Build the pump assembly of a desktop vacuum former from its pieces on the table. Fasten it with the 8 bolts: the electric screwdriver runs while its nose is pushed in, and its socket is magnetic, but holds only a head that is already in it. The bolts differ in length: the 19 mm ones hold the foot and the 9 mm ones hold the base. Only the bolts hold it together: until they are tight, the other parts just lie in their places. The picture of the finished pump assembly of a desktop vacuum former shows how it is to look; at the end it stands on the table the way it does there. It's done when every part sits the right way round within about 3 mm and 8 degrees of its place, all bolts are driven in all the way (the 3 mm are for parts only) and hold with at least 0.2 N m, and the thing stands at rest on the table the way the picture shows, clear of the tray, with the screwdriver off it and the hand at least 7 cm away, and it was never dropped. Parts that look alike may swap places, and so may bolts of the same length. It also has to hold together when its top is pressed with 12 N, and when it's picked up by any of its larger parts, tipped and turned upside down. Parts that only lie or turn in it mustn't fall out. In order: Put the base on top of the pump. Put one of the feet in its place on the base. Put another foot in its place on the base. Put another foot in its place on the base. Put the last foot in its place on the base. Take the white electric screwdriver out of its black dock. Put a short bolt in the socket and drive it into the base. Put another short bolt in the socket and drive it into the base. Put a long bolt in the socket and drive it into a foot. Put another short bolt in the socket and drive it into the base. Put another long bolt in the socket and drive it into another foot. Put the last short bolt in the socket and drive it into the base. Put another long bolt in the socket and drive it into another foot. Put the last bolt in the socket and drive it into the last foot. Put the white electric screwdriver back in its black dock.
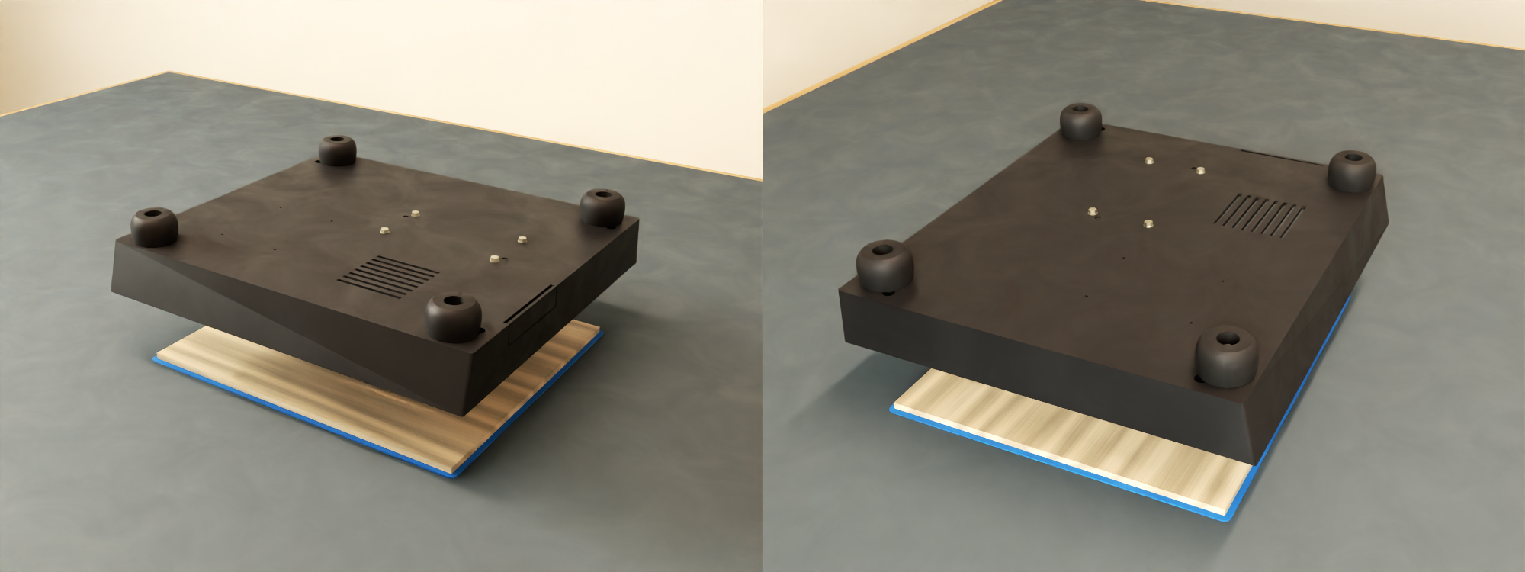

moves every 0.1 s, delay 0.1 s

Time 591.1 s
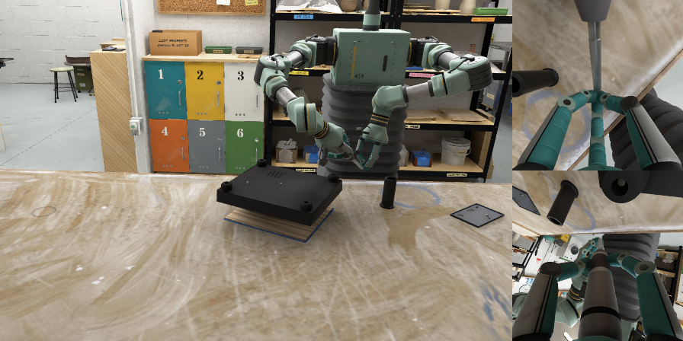C522 R575613577564559549445491583023t500483645i522511647m486507645e512555611 L597632597477596483410486541000t500503645i504498645m494496647e675551593

R501499501
R502499501
hold
R503498501
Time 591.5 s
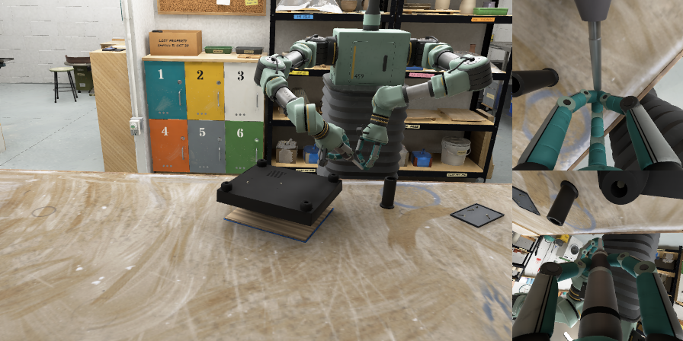C522 R575613577564559549445491583023t500483645i522511647m486507645e512555611 L597632597477596483410486541000t500503645i504497645m494496647e675551593

R502498502
hold
R502498503
hold
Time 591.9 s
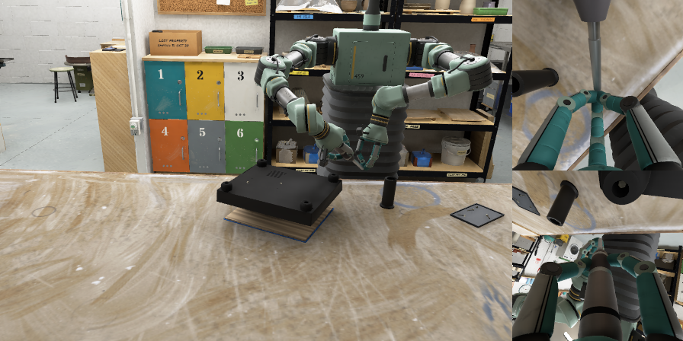C522 R575613577564559549445491583023t500483645i522511647m486507645e512555611 L598632597477596483410486541000t500503645i504497645m494496647e675551593

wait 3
R501499502
hold
R502499502
hold
hold
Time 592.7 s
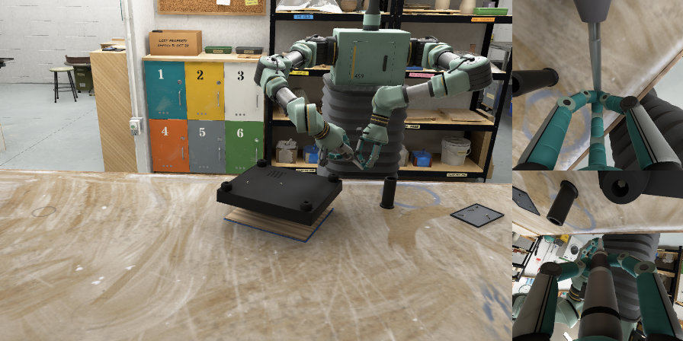C522 R575613577564559549445491583023t500483645i522511647m486507645e512555611 L598632597477596483410486541000t500503645i504497645m494496647e675551593

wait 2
R501498502
R499496501
R497494499
R495491497
R492488494
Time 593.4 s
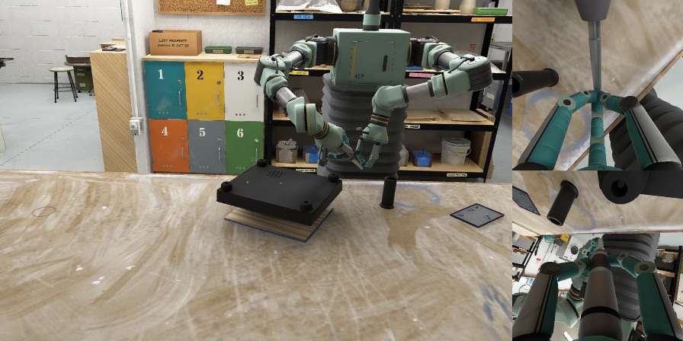C522 R575613577564559549445491583023t500483645i522511647m486507645e512555611 L597632597477596483410486541000t500503645i504497645m494496647e675551593

R490486492
R490487493
R492489495
R496493498
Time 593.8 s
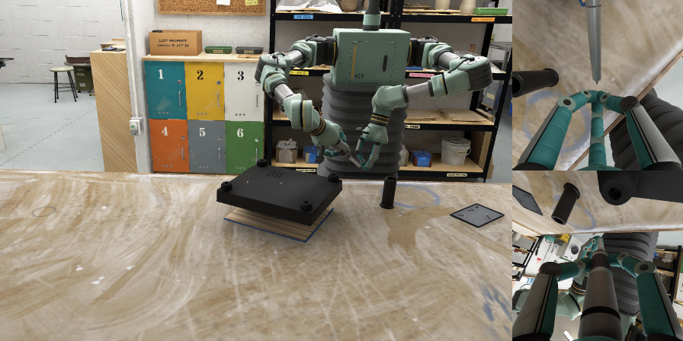C522 R571609574564559549445491583023t500483645i522511647m486507645e513553611 L597632597477596483410486541000t500503645i504498645m494496647e675551593

hold
R501497501
hold
hold
hold
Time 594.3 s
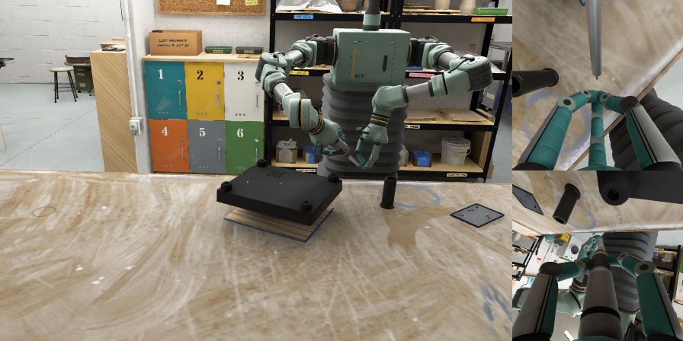C522 R570608573564559549445491583023t500483645i522511647m486507645e513552610 L597632597477596483410486541000t500503645i504498645m494496647e675551593

hold
hold
hold
hold
Ri457477465
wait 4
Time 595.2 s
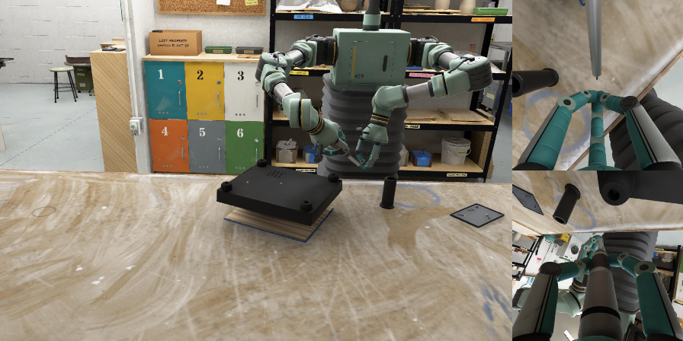C522 R571608573564559549445491583023t500483645i522511647m486507645e513552610 L597632597477596483410486541000t500503645i504498645m494496647e675551593

Ri458476465
hold
hold
hold
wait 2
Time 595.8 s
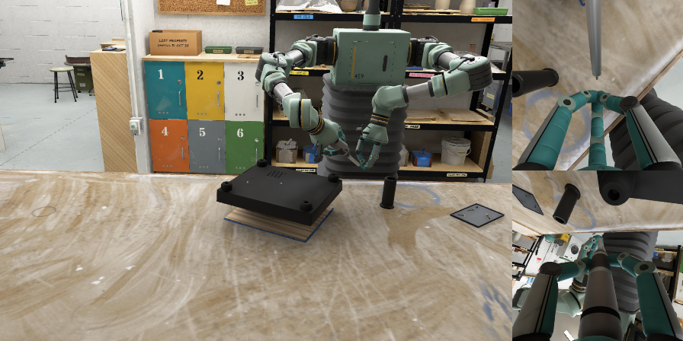C522 R571608573564559549445491583023t500483645i522511647m486507645e513552610 L597632597477596483410486541000t500503645i504498645m494496647e675551593

hold
hold
hold
hold
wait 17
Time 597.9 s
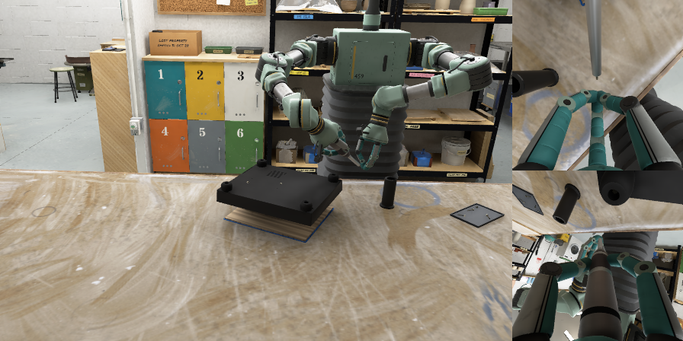C522 R570608573564559549445491583023t500483645i522511647m486507645e513552610 L597632597477596483410486541000t500503645i504498645m494496647e675551593

hold
hold
hold
hold
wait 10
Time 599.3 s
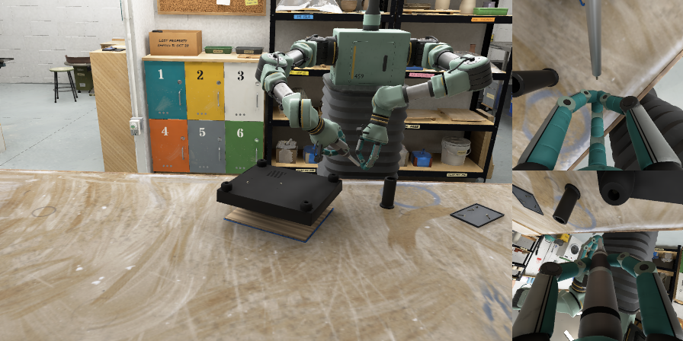C522 R570608573564559549445491583023t500483645i522511647m486507645e513552610 L597632597477596483410486541000t500503645i504498645m494496647e675551593

R500497501 L501499502t500471477i466520464m538523460
R497495499499500502500 L505499504t500479484i473516475m530518472
R491491497497500504500 L510499505501498501500t500496495i492505492m511507490
R481484491494500508500 L522500502503492502500t500509501i506496501m496498499
R471478485490500512500 L533500496506485503500t500509501i508495501m494497499
R460470479487500517500 L544500489509477504500m495497501
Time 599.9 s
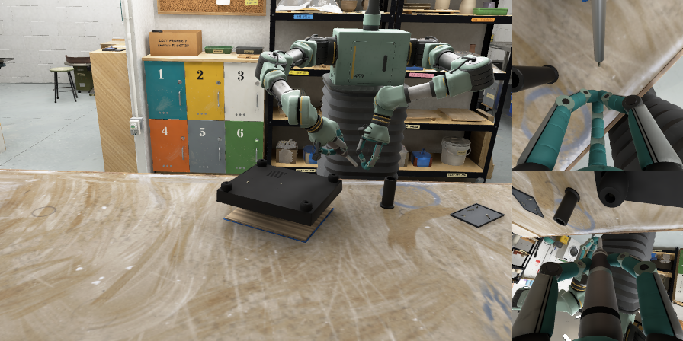C522 R568607572562563548445491583023t500483645i522511647m486507645e513550610 L600632598476596483409484539000t500506645i505498645m493496646e677551593

R452465476484500520500 L552501484511470505500t500504501
R448461473482500522500 L558501481512466506500
R446460472482500523500 L561502480513465506500
R445461471482500523500 L561501479513464505500
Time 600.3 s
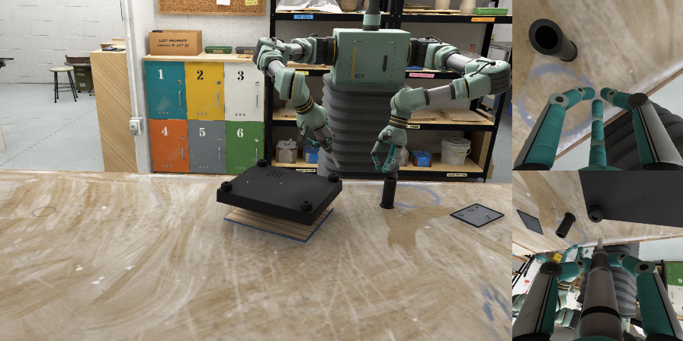C522 R553598564548580536446494584023t500483645i522511647m486507645e511538612 L614633593476596487403477510011t500514647i512493646m488493647e695555597

R444463471481500523500 L561501479514464504500
R442470470481500524500 L559502478514464504500
R441479470481500524500 L556502477514464503500
R447495474483500522500m535484472 L550503475514464503500
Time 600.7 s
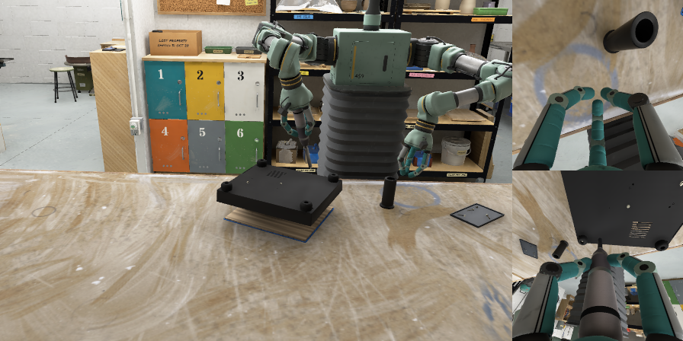C522 R535588554526595518448498585023t500483645i522511647m486507645e511526614 L633634586475597492409474468012t500514647i512493646m488493647e714557606

R457509479486500518500 L545502473514464502500
R472517487490500512500 L538502470514464502500
R486518494 L533501468514464501500
R495512498 L527501466514464501500
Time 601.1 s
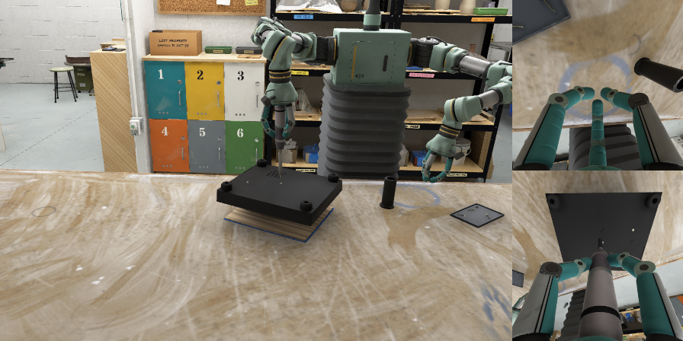C522 R519589545505600503448501585023t500483645i522511647m486507645e510525615 L648635577475597497429480432012t500514647i512493646m488493647e722559612

L525501465514464500500
L523501465514464500500
L522501465514464499500
L521501465514464498500
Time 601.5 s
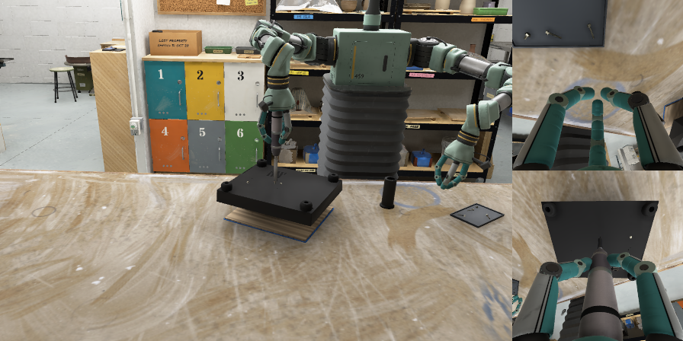C522 R518592544503600500448501585023t500483645i522511647m486507645e509526615 L656636567474597502457491410012t500514647i512493646m488493647e721560612

Ri458475465 L520501466514465498500
L517507470512470498500
L514513477509476498500
L509517486505485499500
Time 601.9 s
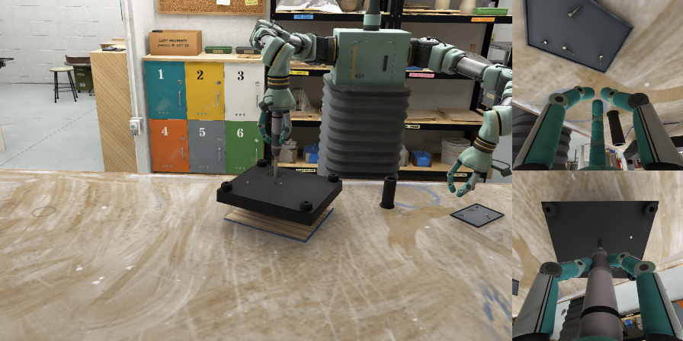C522 R518592544503600500448502585023t500483645i522511647m486507645e508526616 L663637554474596508499508400012t500514647i512493646m488493647e716562608

L505516494502492499500
R501497503 L502511499
hold
hold
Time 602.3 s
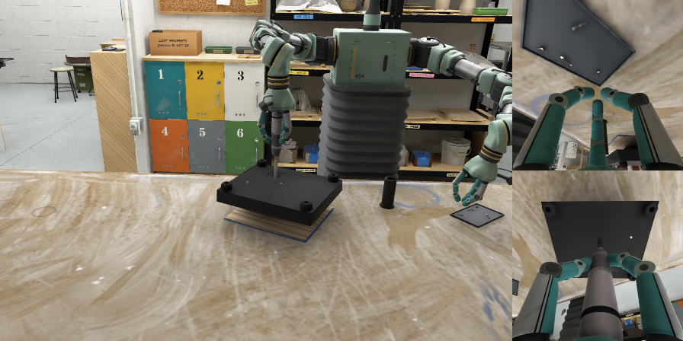C522 R518592544503600500448502585023t500483645i522511647m486507645e508526616 L665642550474596509512513402012t500514647i512493646m488493647e712565606

L501500501500500500500
hold
hold
L500498502
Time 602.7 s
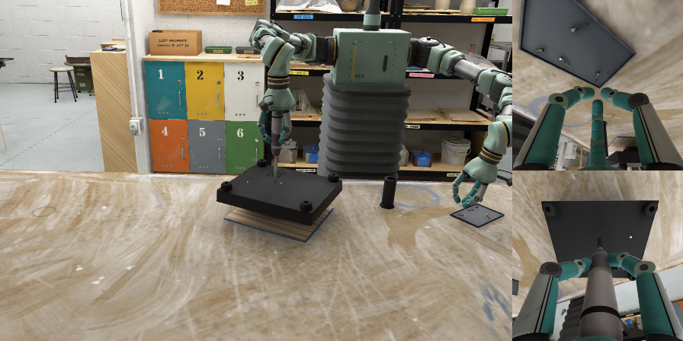C522 R518592544503600500448502585023t500483645i522511647m486507645e508526616 L665643550474596509512513402012t500514647i512493646m488493647e711565606

L500498502
hold
hold
hold
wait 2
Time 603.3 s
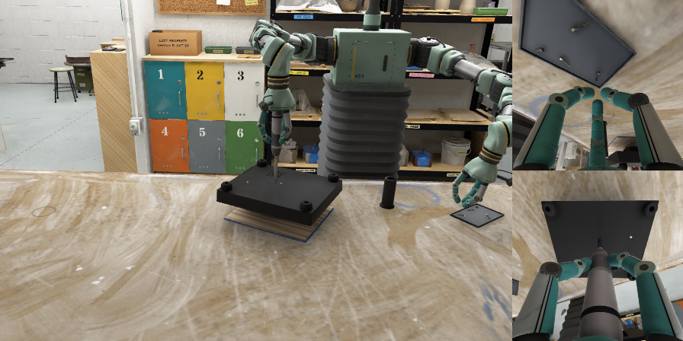C522 R518592544503600500448502585023t500483645i522511647m486507645e508526616 L665643550474596509512513402012t500514647i512493646m488493647e711565606

Rt500527483
hold
hold
hold
hold
hold
hold
Ri458476464
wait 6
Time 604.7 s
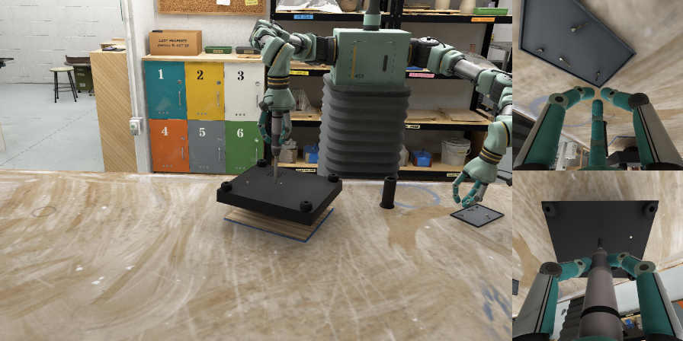C522 R518592544503600500448502585023t500483645i522511647m486507645e508526616 L665643550474596509512513402012t500514647i512493646m488493647e711565606

hold
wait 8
Rm535485472
hold
hold
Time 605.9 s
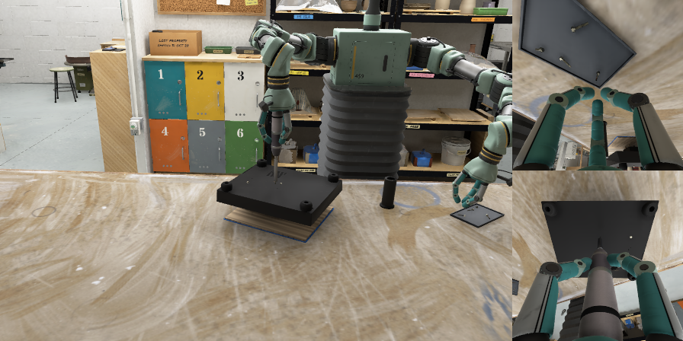C522 R518592544503600500448502585023t500483645i522511647m486507645e508526616 L665643550474596509512513402012t500514647i512493646m488493647e711565606

hold
hold
hold
hold
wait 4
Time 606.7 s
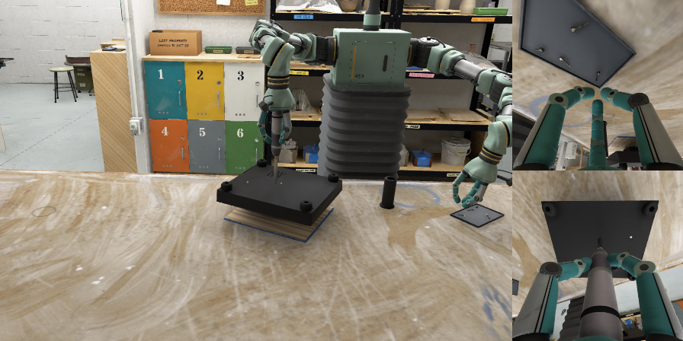C522 R518592544503600500448502585023t500483645i522511647m486507645e508526616 L665643550474596509512513402012t500514647i512493646m488493647e711565606

hold
hold
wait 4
Ri457476464
hold
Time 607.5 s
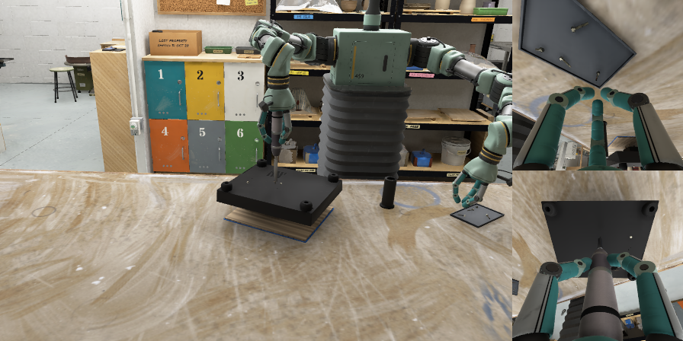C522 R518592544503600500448502585023t500483645i522511647m486507645e508526616 L665643550474596509512513402012t500514647i512493646m488493647e711565606

hold
hold
hold
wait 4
R500499502 L500500502
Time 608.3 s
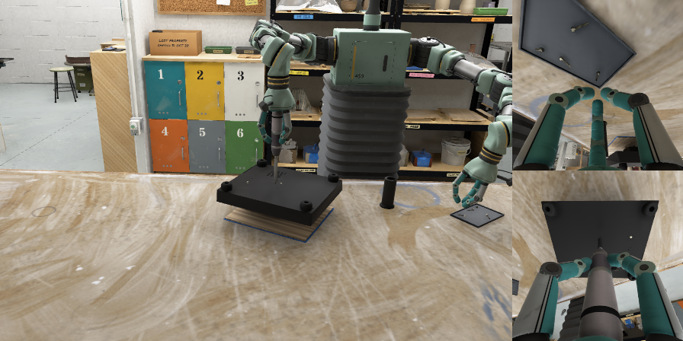C522 R518592544503600500448502585023t500483645i522511647m486507645e508526616 L665643550474596509512513402012t500514647i512493646m488493647e711565606

R500502502 L500503502
R500505502 L500509502
R500507502 L500516502500501500500
R500506502 L500520502
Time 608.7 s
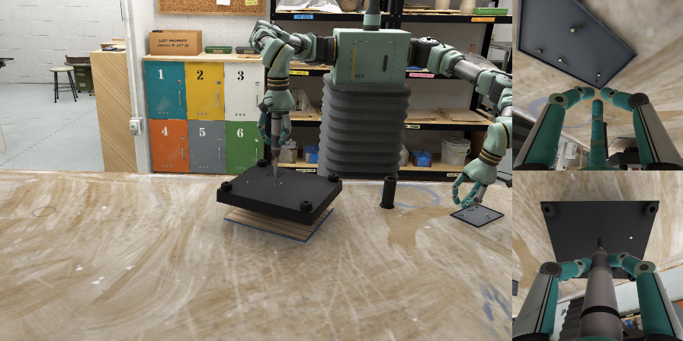C522 R517593544503600500448502585023t500483645i522511647m486507645e508527616 L665645551474596509512513402012t500514647i512493646m488493647e711566606

L500520502
L500517502500501499500
L500512501
L500508501
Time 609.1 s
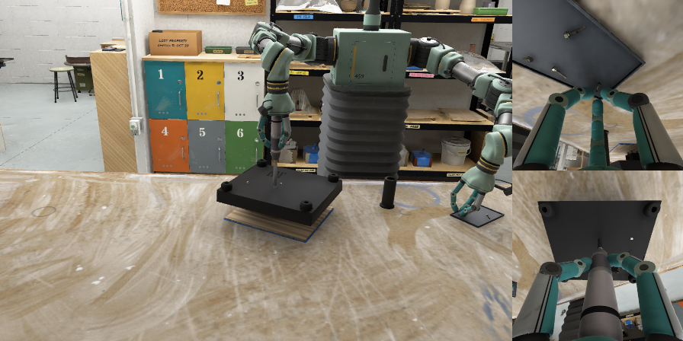C522 R517595544503600500448501585023t500483645i522511647m486507645e508528615 L665651551474596510511513402012t500514647i512493646m488493647e709570606

hold
hold
hold
Lt500502501
L500502503i500500501
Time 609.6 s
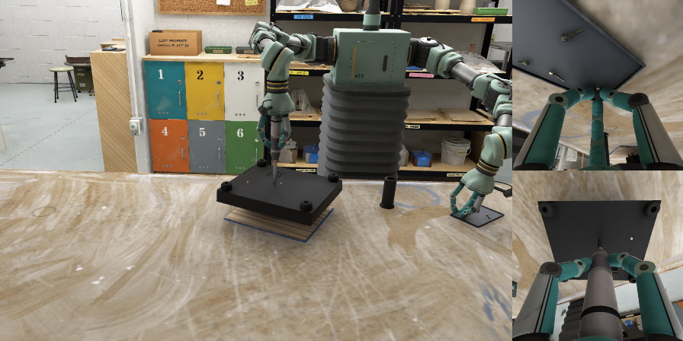C522 R517595544503600500448502585023t500483645i522511647m486507645e508528615 L665652550475596510511513401011t500513646i512493646m488493647e707571606

hold
Lt500503501
Li501500501
hold
Lt500503502i502499501
hold
hold
Lt500504502i503499501
hold
hold
Lt500505502i503499501
hold
hold
hold
Li503499502
Lt500505503
Lt500506503
hold
Li504498501
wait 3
Lt500507502
hold
R501500501 Lt500497501i497502501m505503500
R502504500
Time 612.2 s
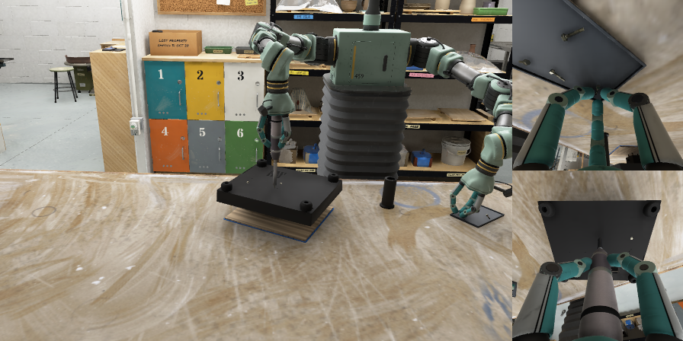C522 R517595544503600500448502585023t500483645i522511647m486507645e508528615 L665652550475596510511513401012t500514646i513493646m488493647e707571606

R502506500 Lt500495500i496502500
L500503503t500494499i495503499m505503499
R501501502 Lt500495500i495503500
Ri458475463 Lt500496500i496503500
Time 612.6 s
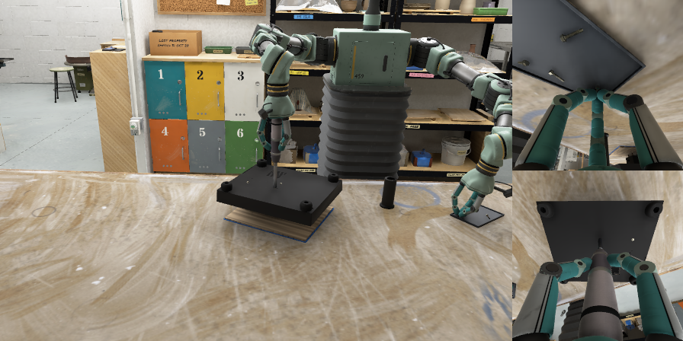C522 R517597544503600500448501585023t500483645i522511647m486507645e508529615 L665653550475596510511513401000t500507646i508495647m493496647e707571606

Lt500496498i495504497m507504496
Rm535485473 Lt500483489i479513484m523514483
Lt500472480i467520469m535521467
Lt500469475i464522461m539523459
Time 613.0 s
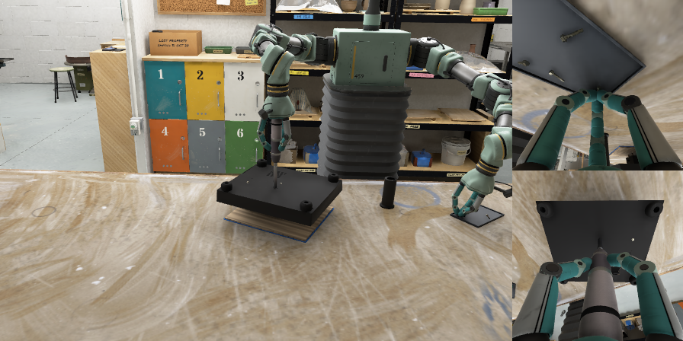C522 R517597544503600500448501585023t500483645i522511647m486507645e508529615 L665653550475596510511513401000t500506646i506496646m494496647e707571606

L500499503t500470477i465519464
L500496502m538523460
L500491502
L500486502
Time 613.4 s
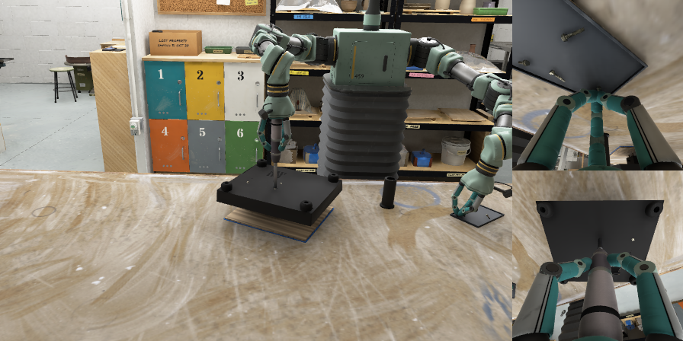C522 R517597544503600501448501585023t500483645i522511647m486508645e508529615 L665653551475596510511513401000t500503645i504498645m495495647e707571606

Rt501527483 L500480502
Rt501527483 L500476502
Rt501527483 L500474502
Rt501527483 L501478502
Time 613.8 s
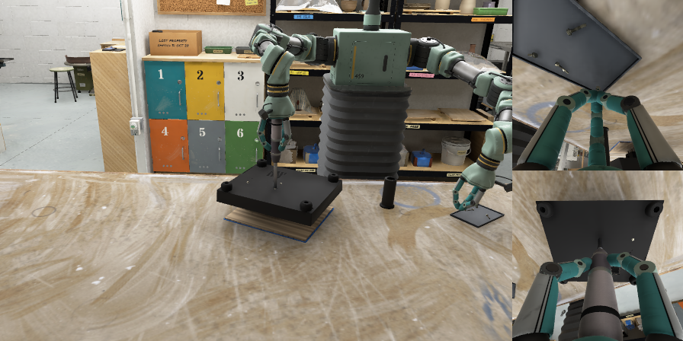C522 R517597544503600501448501585023t500483645i522511647m486507645e508529615 L665647551475596510511513401000t500503645i504498645m495495647e709568606

Rt501527483 L500483502
Rt501527483 Lt500472478
Rt501527483
Rt501527483
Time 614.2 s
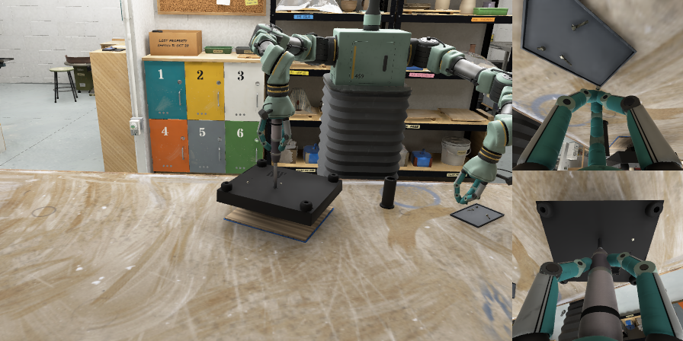C522 R517597544503600500448501585023t500483645i522511647m486508645e508529615 L665642551475596510511513401000t500503645i504498645m495495647e711565606

Rt501527483
Rt501527483
Rt501527483
Rt501527483i457476463
Rt501527483
Rt501527483
Rt501527483
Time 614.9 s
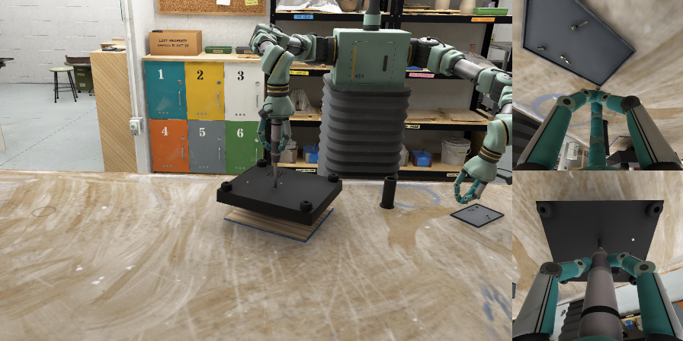C522 R517597544503600500448501585023t500483645i522511647m486507645e508529615 L665642551475596510511513401000t500503645i504498645m495495647e711565606

Rt501527483
Rt501527483
Rt501527483
Rt501527483
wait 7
R500502502
R501508502
R501513502
R501517502
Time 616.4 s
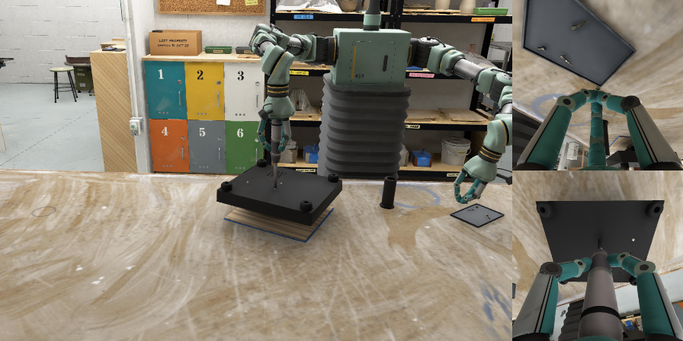C522 R518598544503600500448502585023t500483645i522511646m486507645e508530615 L665642551475596510511513401000t500503645i504498645m495495647e711565606

R500518502
R500520502t500527483i458477468m535480470
R499522501
R498523501m535481470
